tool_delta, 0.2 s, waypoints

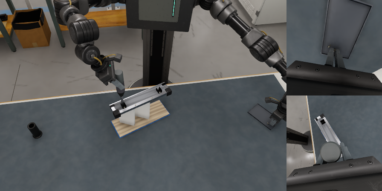R -92 760 668, 52 85 6, 15 -3 -99, 37. L 700 1084 674, 0 100 0, 78 0 63, 6. Base. Camera 1099, 0 78 62, 100 -1 0

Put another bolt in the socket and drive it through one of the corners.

R499501505501500501490 L500500507500500500501 B500500500
